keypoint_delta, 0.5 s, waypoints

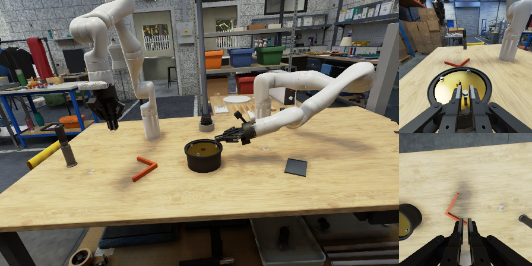R -340 248 711, 0 100 0, -100 0 6, 8. L 67 382 813, -97 25 6, 7 3 100, 13. Camera 501, -3 40 92, 100 7 0

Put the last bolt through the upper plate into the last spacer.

R500500500504500500495500500 L500507500499500487501501513
